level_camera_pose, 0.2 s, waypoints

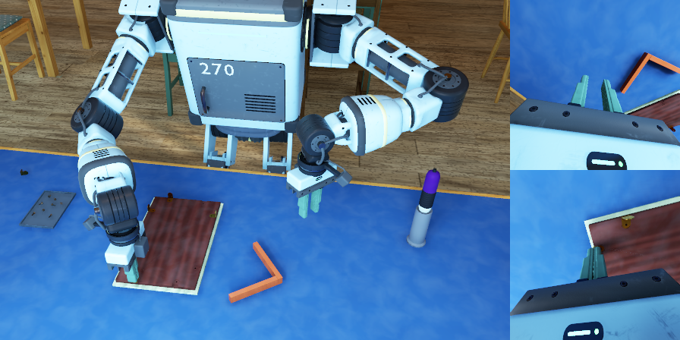R -280 841 754, 0 100 0, 14 0 99, 0. L 128 755 885, 0 100 0, -82 0 -58, 26. Base. Camera 878, 0 59 81, 100 0 0
R430710439500600500514500599000 L532689471500600500418500442026 B500500500

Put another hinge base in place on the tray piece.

hold
